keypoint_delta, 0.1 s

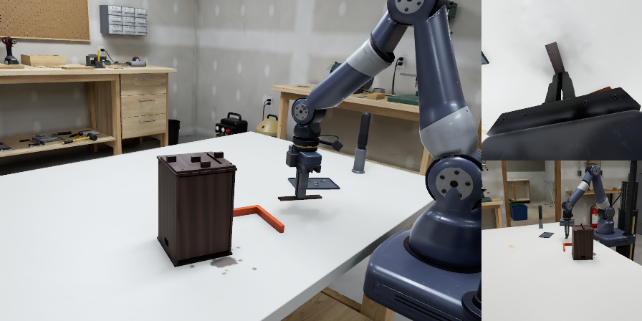R 183 379 994, 1 100 1, 27 0 -96, 7. Base. Camera 436, 2 29 96, 100 -6 0

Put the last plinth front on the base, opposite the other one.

R477460488503501492500501505 B500500500
